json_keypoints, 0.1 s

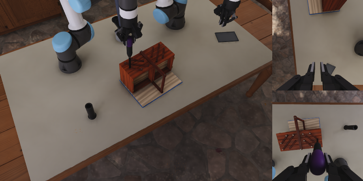R 404 -154 382, 0 0 -100, 0 -100 0, 34. L 477 392 322, 0 1 -100, -100 0 0, 14. Camera 1093 -509 1119, -48 27 -83, 49 87 0
{"right": {"points": [404.7, -153.9, 502.3, 404.3, -127.2, 382.1, 404.5, -181.6, 382.4]}, "left": {"points": [477.2, 390.9, 442.4, 459.7, 391.7, 322.4, 493.7, 391.6, 322.3]}}

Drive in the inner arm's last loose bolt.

{"right": {"points": [405.0, -154.2, 498.9, 404.4, -132.1, 378.9, 404.5, -176.7, 378.9]}, "left": {"points": [477.2, 391.0, 442.3, 459.7, 391.8, 322.4, 493.7, 391.7, 322.3]}}
